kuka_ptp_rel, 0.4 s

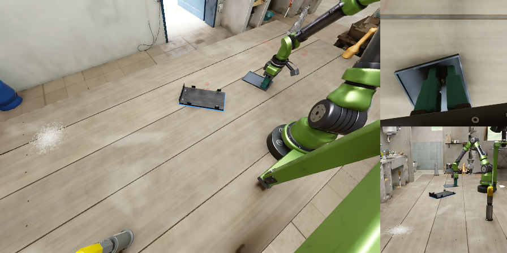R joints 52 29 22 120 -29 40 -38, 300 -198 15, 0 0 -100, -19 98 0, 14. Camera 37 463 531, 43 -28 -85, -55 -84 0

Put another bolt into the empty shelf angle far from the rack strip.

PTP_REL {A1 -0.09, A2 -0.12, A3 0.09, A4 -0.13, A5 0.03, A6 0.34, A7 -0.05}
GRIP(9.1)
